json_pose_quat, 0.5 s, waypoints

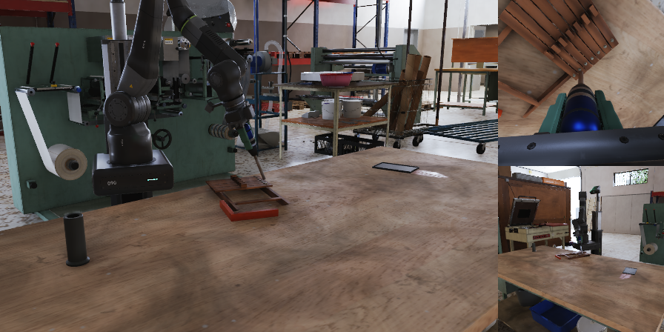R 319 351 161, -1 36 -93, -81 55 22, 36. Base. Camera 1676 -72 420, -93 29 -23, 30 95 -1
{"arm": {"position": [0.319, 0.351, 0.161], "rotation": [0.080, -0.446, 0.876, 0.167], "gripper": 0.036}, "base": [0.000, 0.000, 0.000]}

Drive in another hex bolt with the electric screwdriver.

{"arm": {"position": [0.333, 0.391, 0.187], "rotation": [0.016, -0.453, 0.891, 0.034], "gripper": 0.026}}
